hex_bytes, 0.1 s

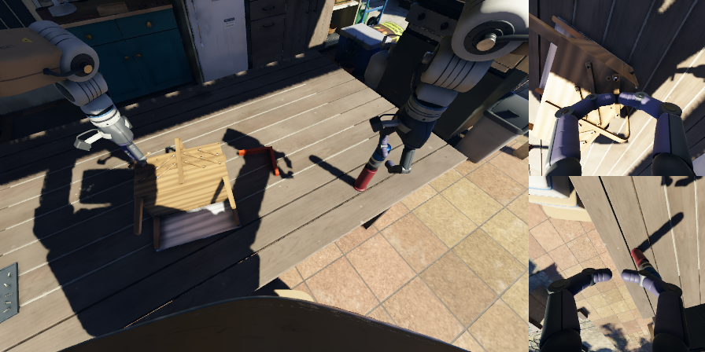R 286 412 327, 0 100 0, -5 0 100, 11, tips 0 -14 130, 0 14 130. L -357 493 393, 5 100 -5, -79 6 61, 3, tips 0 10 130, 0 -10 130. Base. Head 0 55. Camera 662, 0 82 57, 100 0 0

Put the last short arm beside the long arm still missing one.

800800800800800800E878008008008008008007FF7FE81D800800800FF9800800800800800800800800800800800
